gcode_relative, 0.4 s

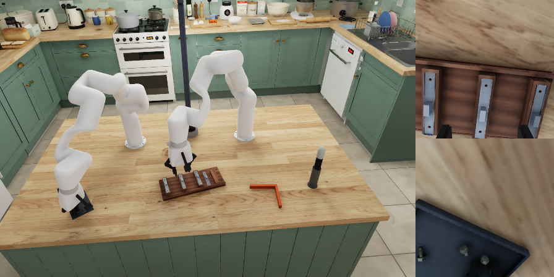R 564 -533 31, -11 -20 -97, 88 -48 0, 9. L 467 -39 136, 0 -1 -100, 35 -94 1, 56. Camera 1444 44 1028, -80 4 -60, 7 100 -3

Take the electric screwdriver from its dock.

T1 G91 G1 X0.1 Y0.3 Z0.0 A0.0 B0.0 C0.0 S9.7
T2 G91 G1 X4.6 Y90.2 Z25.3 A0.0 B-0.4 C10.5 S56.1
